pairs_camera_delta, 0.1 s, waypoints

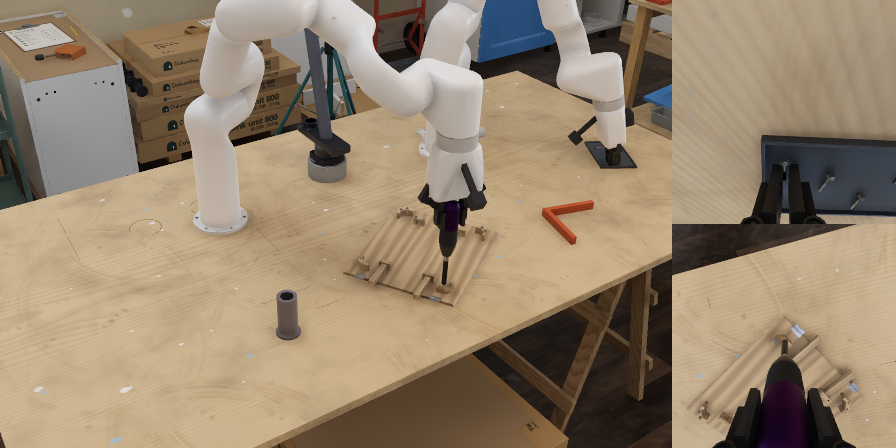R 217 -19 1484, 1 84 55, -95 18 -26, 35. L 724 -180 2043, 26 80 54, -8 -54 84, 7. Camera 983, 0 -84 -54

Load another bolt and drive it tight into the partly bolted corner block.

R: position x=+0 y=+3 z=+2 grip=-34 | L: position x=+0 y=+2 z=+1 rotation rx=-0.1 ry=+0.2 rz=+0.3 grip=+2
